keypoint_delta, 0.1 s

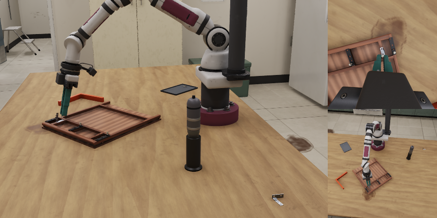R -358 441 1272, -23 97 -10, -50 -3 86, 6. Camera 1254, -1 33 95, 100 2 0

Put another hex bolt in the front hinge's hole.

R500503500496500505500500497
